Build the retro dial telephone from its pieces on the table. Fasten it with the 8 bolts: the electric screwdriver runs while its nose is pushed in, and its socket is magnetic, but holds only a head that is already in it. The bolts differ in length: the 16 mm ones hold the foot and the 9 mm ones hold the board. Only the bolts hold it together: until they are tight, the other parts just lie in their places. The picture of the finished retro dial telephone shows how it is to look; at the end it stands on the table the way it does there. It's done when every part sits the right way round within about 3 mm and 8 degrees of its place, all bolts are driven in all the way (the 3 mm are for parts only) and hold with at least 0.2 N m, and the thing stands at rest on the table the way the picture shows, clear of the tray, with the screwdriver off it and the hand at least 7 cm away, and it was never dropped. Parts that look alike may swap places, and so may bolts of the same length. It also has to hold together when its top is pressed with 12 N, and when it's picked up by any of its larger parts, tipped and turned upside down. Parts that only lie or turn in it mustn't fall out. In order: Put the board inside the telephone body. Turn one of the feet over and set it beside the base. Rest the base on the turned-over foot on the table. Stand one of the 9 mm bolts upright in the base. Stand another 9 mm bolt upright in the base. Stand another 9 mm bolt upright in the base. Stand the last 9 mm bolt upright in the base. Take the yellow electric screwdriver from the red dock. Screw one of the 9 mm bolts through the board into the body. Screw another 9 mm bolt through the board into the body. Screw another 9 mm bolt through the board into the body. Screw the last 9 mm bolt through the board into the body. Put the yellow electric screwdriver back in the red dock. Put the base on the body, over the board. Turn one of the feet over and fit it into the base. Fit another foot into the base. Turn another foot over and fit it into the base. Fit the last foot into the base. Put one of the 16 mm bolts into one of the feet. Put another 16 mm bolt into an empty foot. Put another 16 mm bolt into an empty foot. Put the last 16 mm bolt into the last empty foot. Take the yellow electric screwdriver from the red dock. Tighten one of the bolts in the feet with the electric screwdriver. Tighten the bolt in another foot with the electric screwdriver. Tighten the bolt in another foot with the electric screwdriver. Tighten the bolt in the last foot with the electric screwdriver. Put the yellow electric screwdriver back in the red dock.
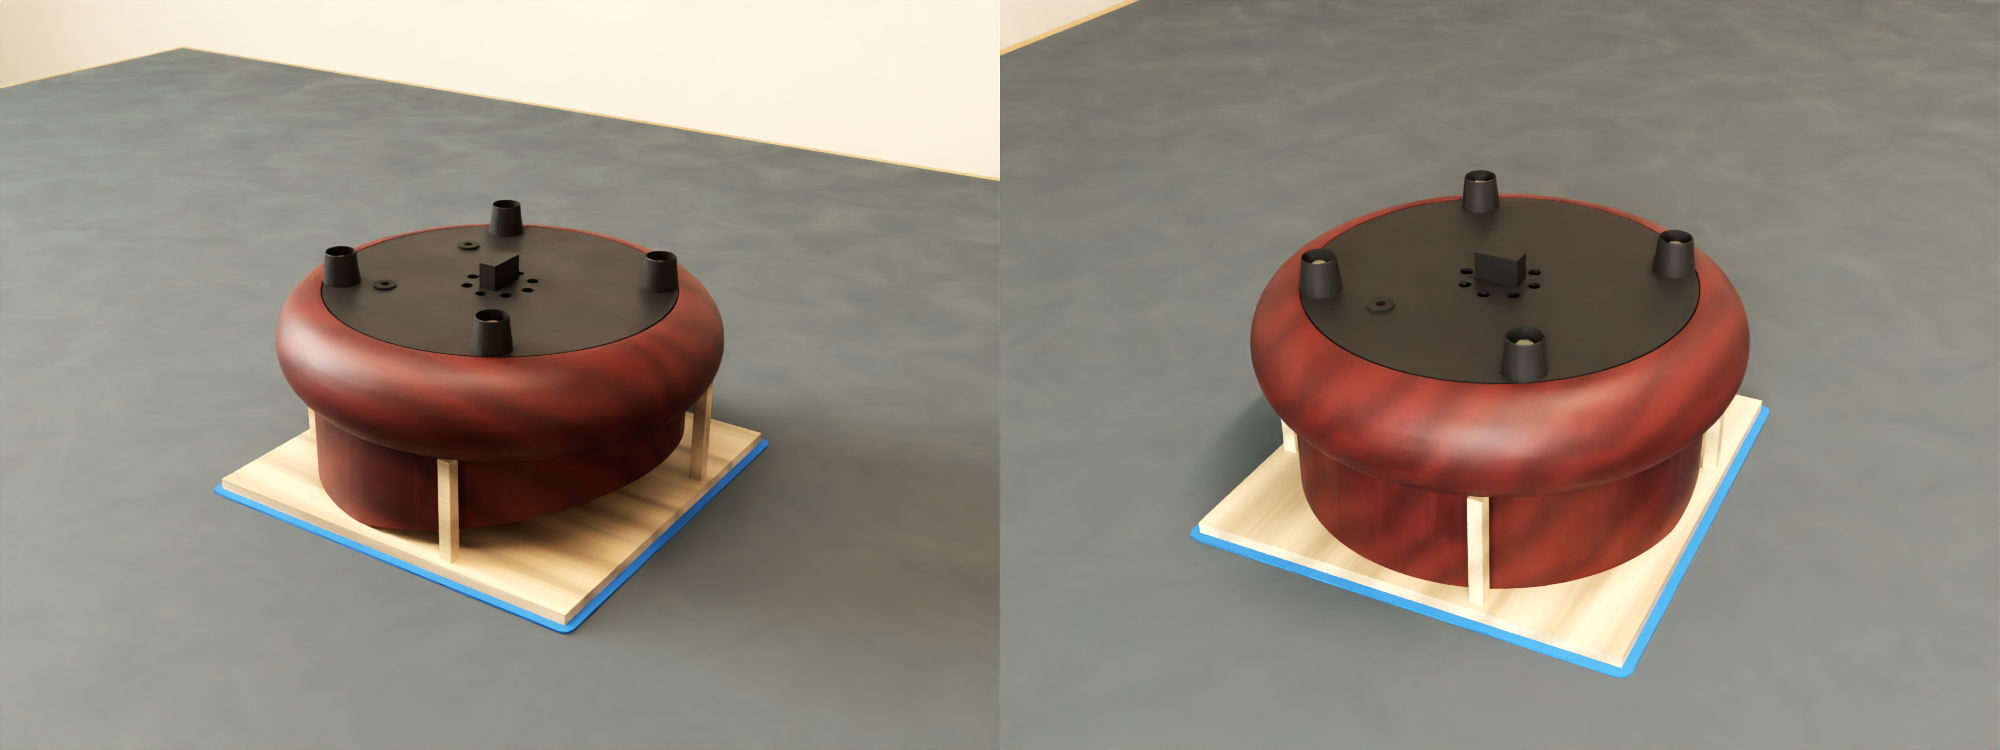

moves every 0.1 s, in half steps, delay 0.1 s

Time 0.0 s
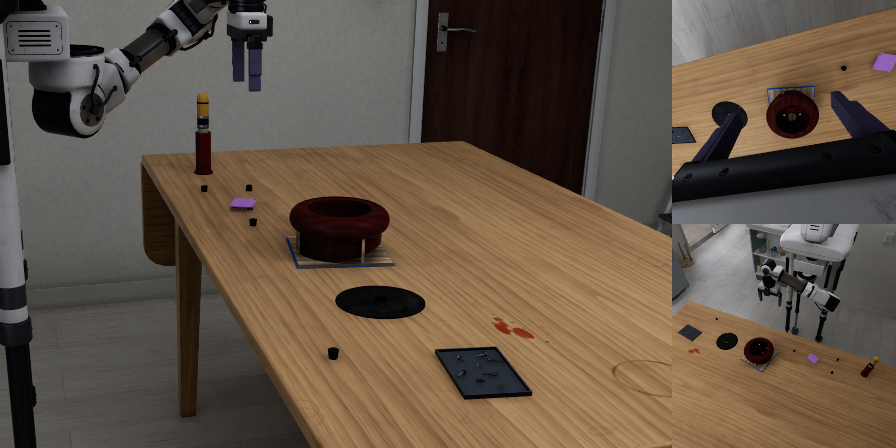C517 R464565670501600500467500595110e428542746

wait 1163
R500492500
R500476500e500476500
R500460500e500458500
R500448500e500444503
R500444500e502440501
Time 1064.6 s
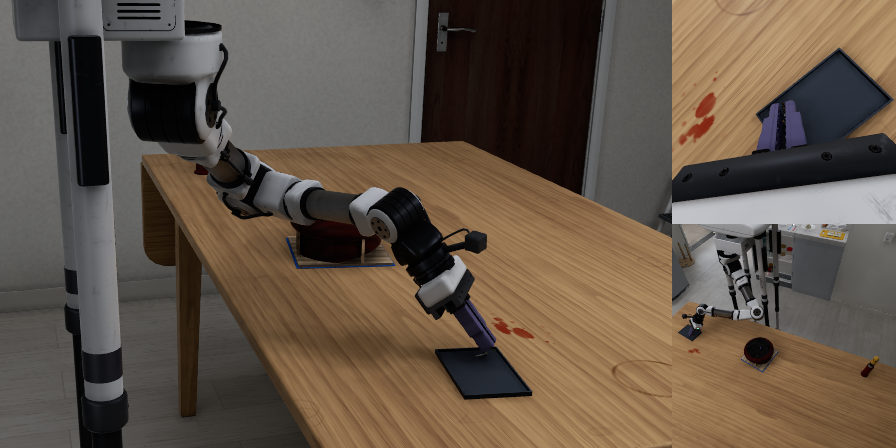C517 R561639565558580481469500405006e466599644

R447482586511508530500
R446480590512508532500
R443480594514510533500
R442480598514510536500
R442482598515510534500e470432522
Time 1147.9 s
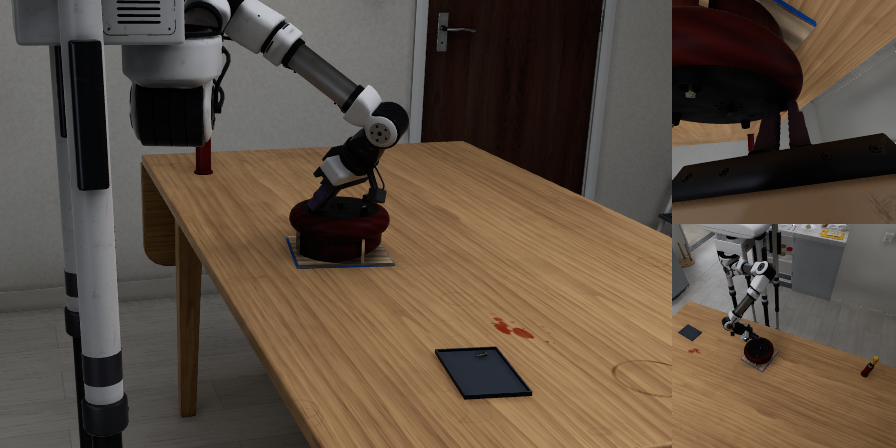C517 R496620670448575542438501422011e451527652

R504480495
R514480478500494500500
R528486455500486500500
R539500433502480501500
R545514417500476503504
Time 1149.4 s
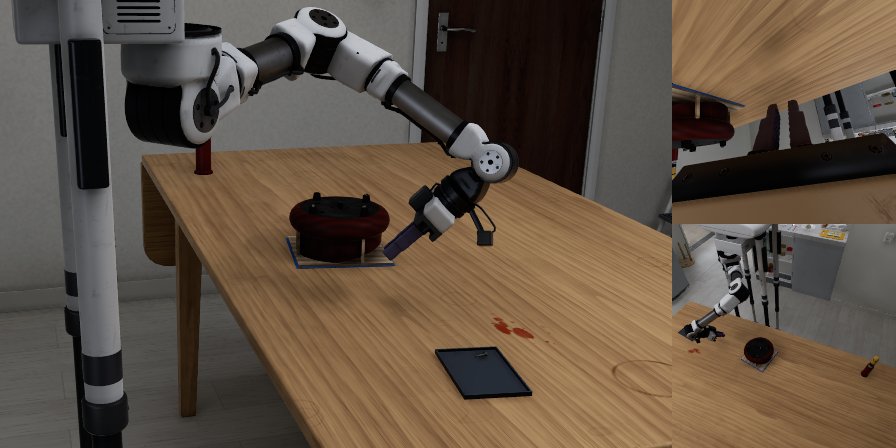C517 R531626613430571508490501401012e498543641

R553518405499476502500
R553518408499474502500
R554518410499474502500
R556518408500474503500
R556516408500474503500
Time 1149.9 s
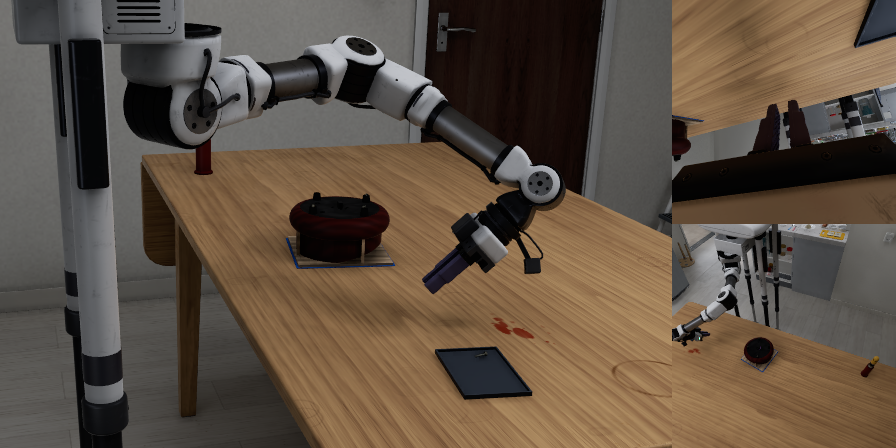C517 R545631588428569491513501401012e513553630

R554516407499474502500
R553516411499474502500
R549520418499476502500
R539526436499482502500
R527530457499488502500
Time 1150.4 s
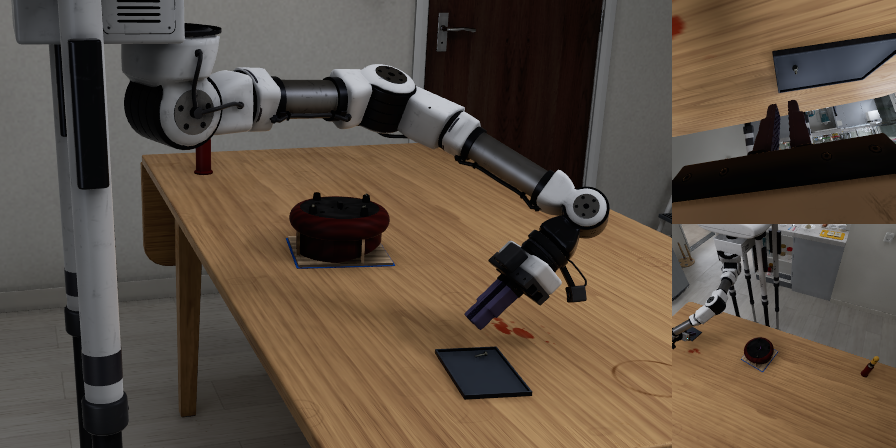C517 R559636566430567475534501406012e524562616

R514530481
R504526495
R502516501
R500506500
hold
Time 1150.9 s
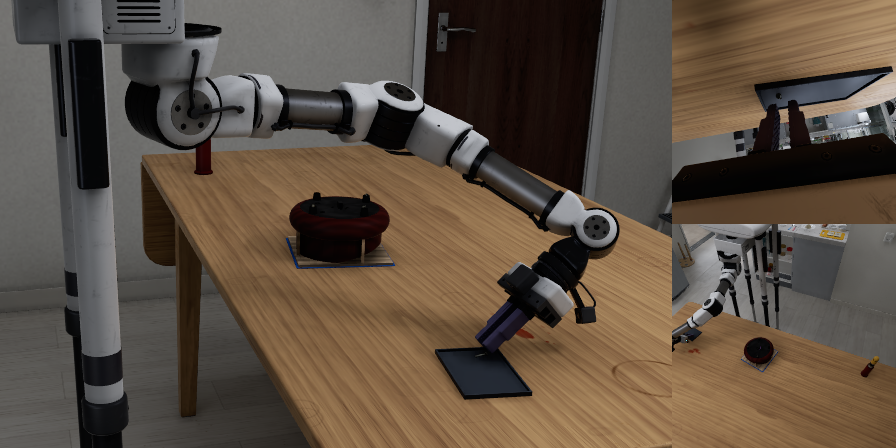C517 R561641564430567474536501407012e525566613

hold
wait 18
R499502502
R499506504
R499508504
R500508503
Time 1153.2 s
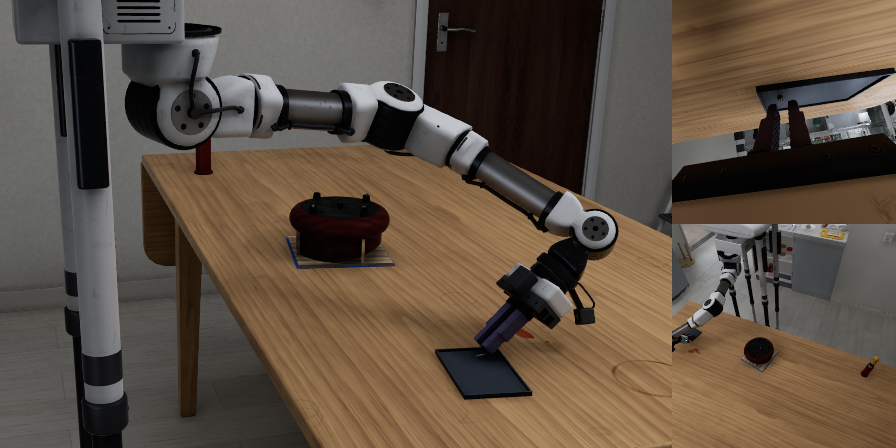C517 R560642564430567474536500407012e525567614

R500508503
R499508502
R500506500
R500504500
hold
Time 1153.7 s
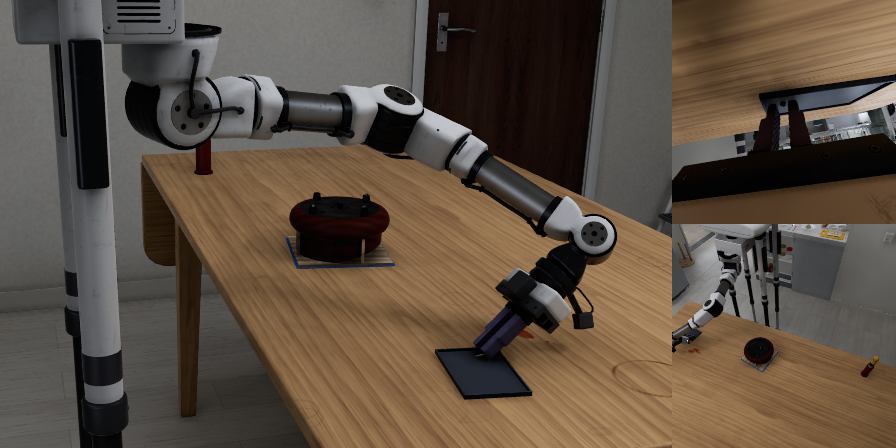C517 R560644564430567474536500407012e525568613

R500502500
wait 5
R500500500501500498494
hold
hold
hold
hold
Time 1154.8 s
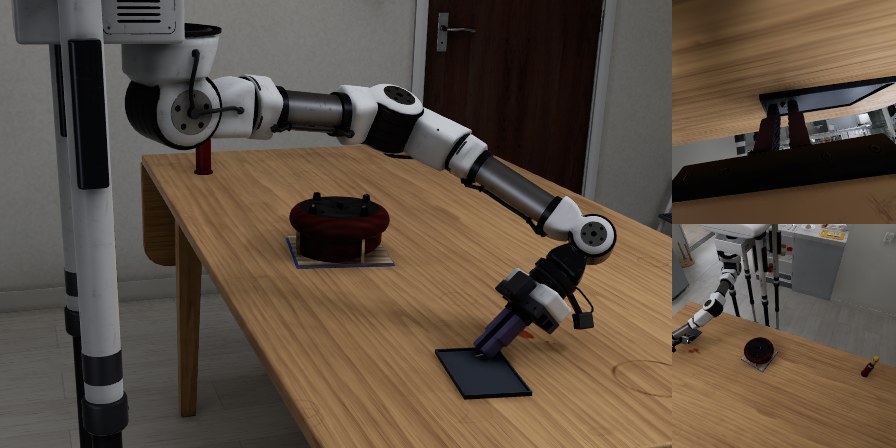C517 R560644564431567474536501407007e525567613

hold
R500502500500500500497
hold
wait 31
R500498500
R500488500
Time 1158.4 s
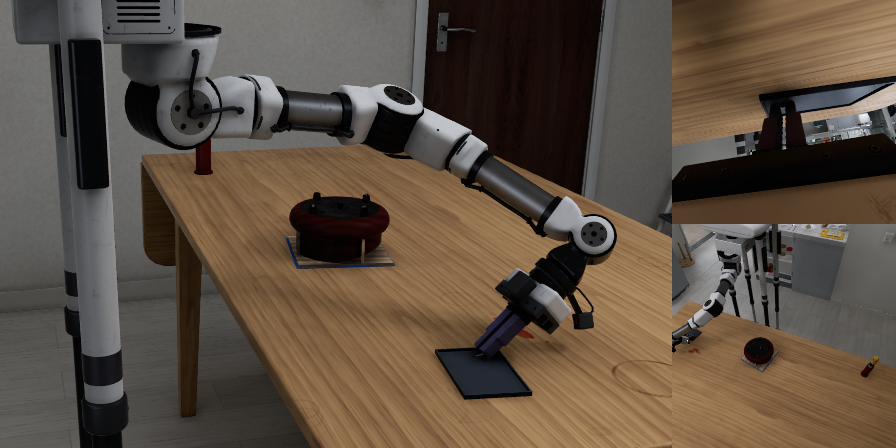C517 R560644564431567474536501407006e525567613

R499478504500500497500
R493470518504498490500
R487468531506498481500
R483466544509498474500
R481468550512498468500
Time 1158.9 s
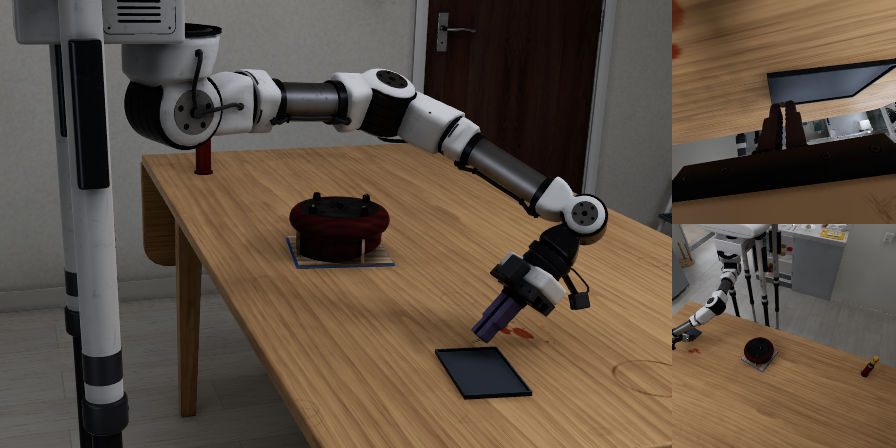C517 R558638569438575476537500407006e519557624

R480468554513498466500
R478466553513498466500
R478464553514498465500
R480466554514498465500
R477468557513498466500
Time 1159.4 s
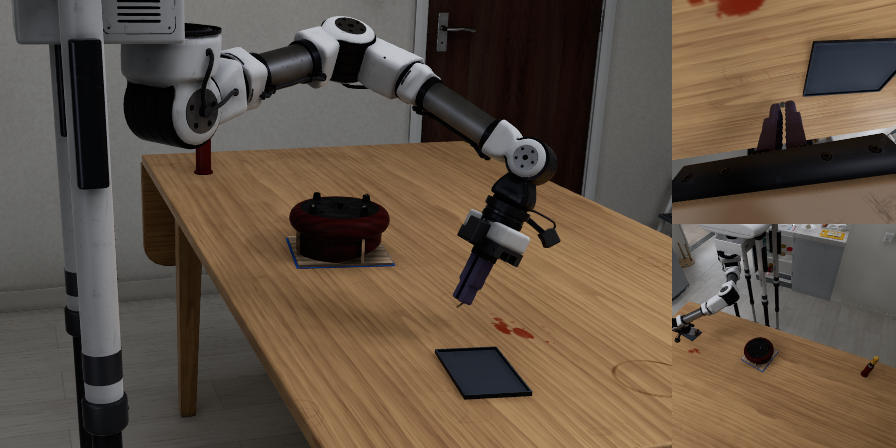C517 R553628583465593486538500408006e501538638

R475470560513498466500
R471470565515496468500e405464542
R470472569515496468500e393498550
R469474579513496466500e383502547
R464478585515496468500e374508542
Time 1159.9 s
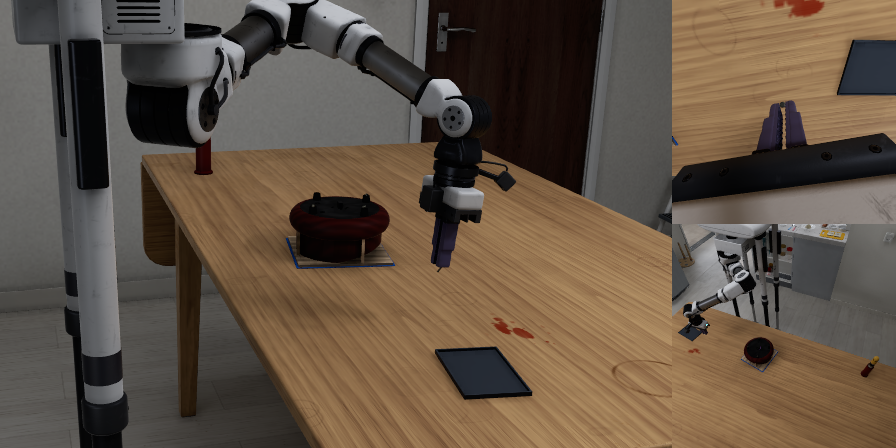C517 R545620600496600498541500409006e474530650

R460480589515496468500e366512532
R456484591515496471500
R455484595512496474500
R455486595512498476500
R453492594511496478500
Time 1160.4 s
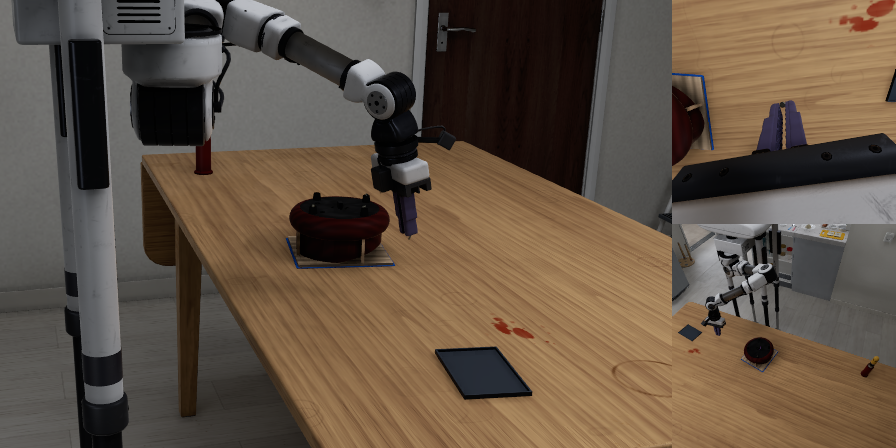C517 R534615624523597511544500410006e438530653

R453496594510496479500
R453498594510496479500
R453498594510496482500
R453498594509496484500
R452500596507496485500
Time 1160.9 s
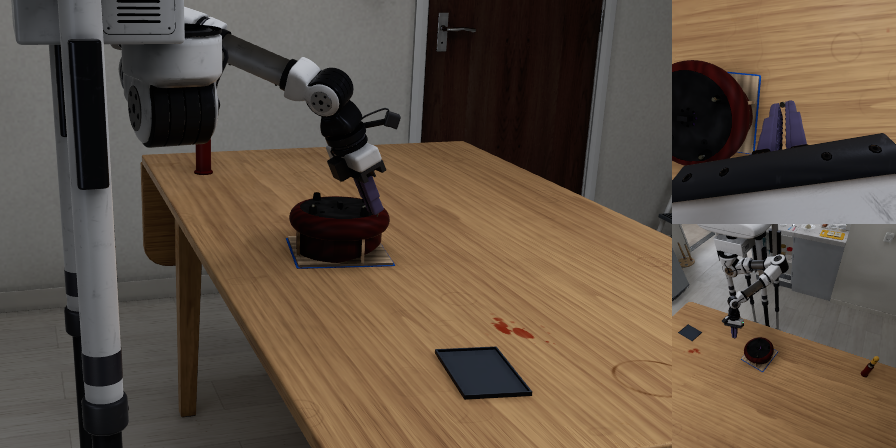C517 R521614649539590521547500412006e410534646

R450500594508496488500
R449500593506496490500e441508467
R449500593505496491500
R449500593505496494500
R448500590503496497500
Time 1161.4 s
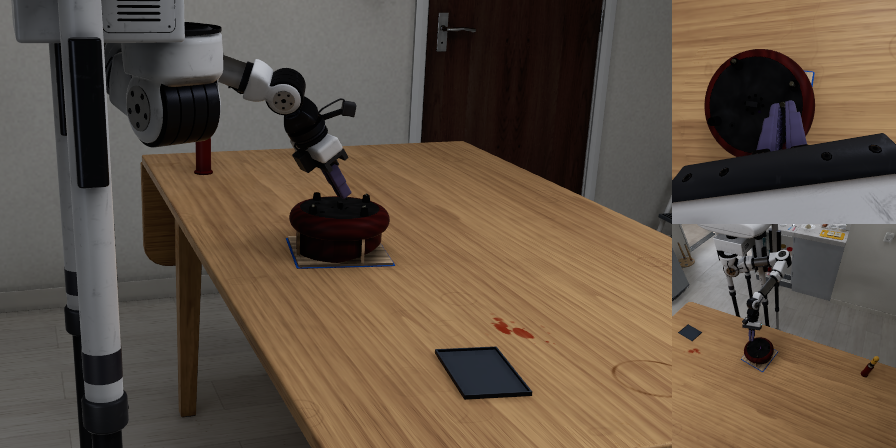C517 R507614674547584527550500413006e395537638

R451500587501496498500
R456504578501496498500
R465508562501496498500
R480514536
R494516513
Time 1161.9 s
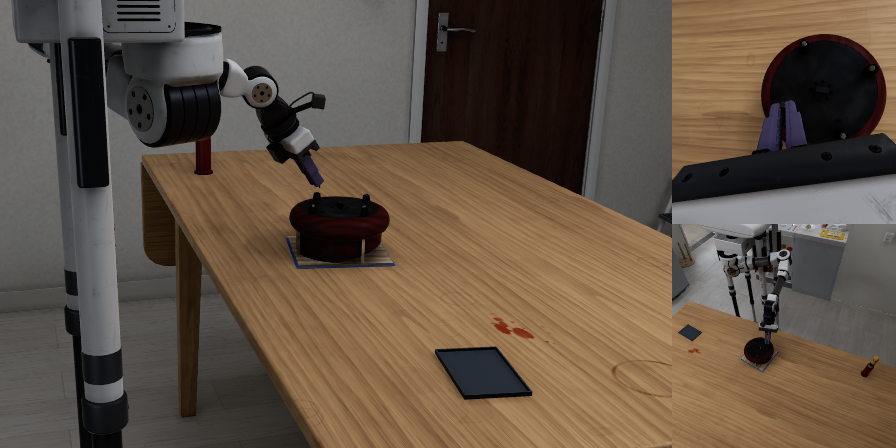C517 R496615694548583530553500415006e391541636

R500512503
hold
hold
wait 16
R501502498
hold
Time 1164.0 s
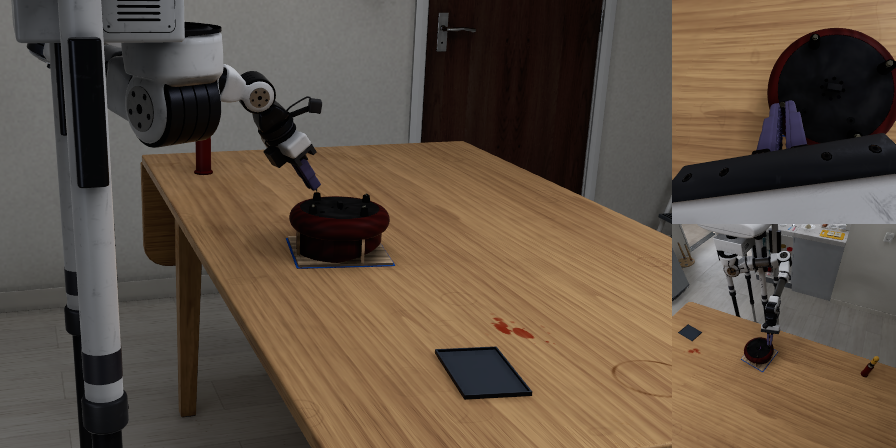C517 R495617695548583530553500415006e391542636

hold
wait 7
R500502500
R500504500
R502508501
R502508501
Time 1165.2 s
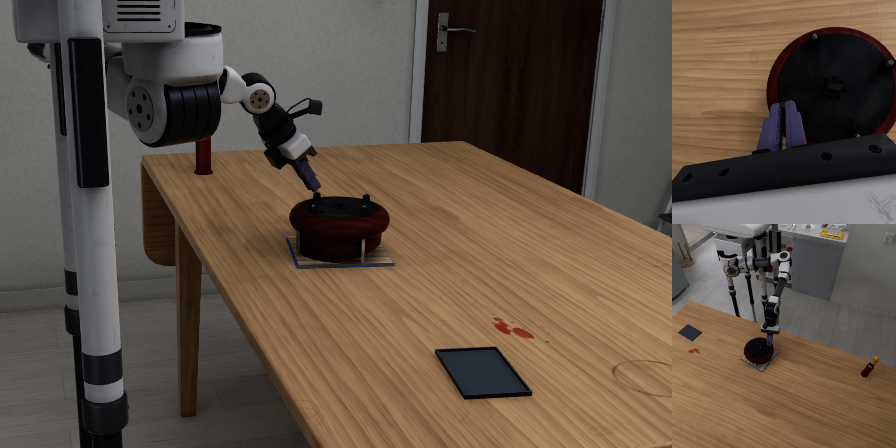C517 R496618695548583530553500415006e392542636

R500508500
R500506500
R500506500
R500504500
R500504500
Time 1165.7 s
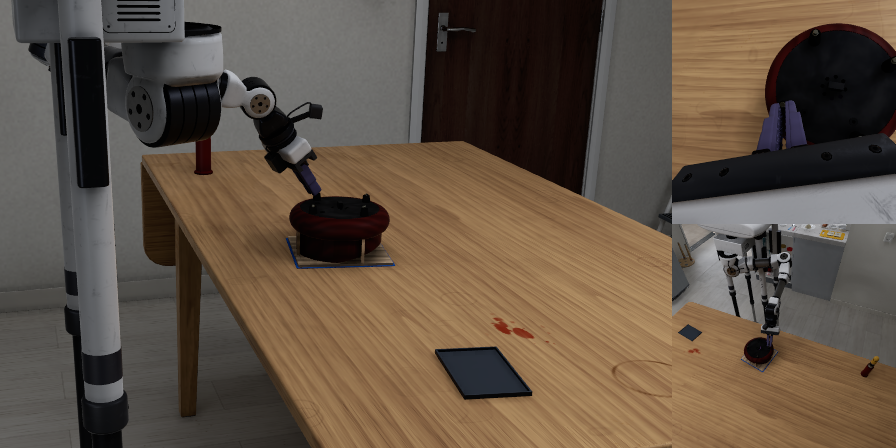C517 R496620695548583530553500415006e392543637

R500504500
hold
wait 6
R500500500500500500505
hold
hold
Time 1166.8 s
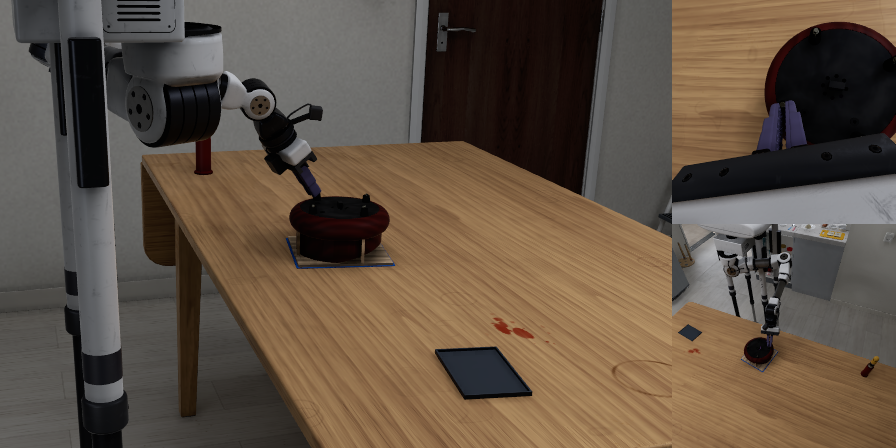C517 R496620695548583530553500415007e392543637

hold
hold
hold
hold
hold
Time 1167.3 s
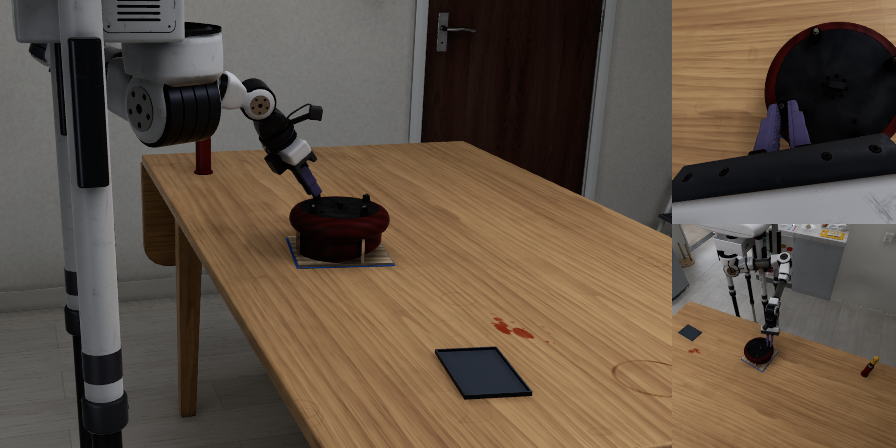C517 R496620695548583530553500415011e392543637

hold
hold
hold
hold
hold
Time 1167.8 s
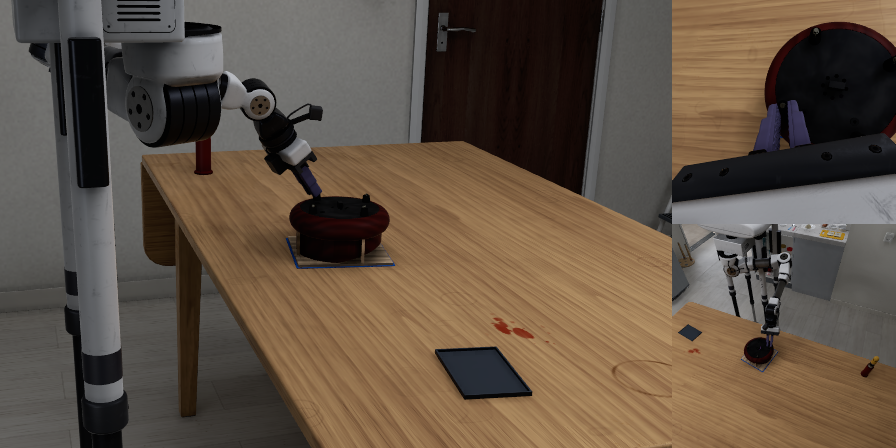C517 R496620695548583530553500415011e392543637

hold
hold
hold
hold
hold
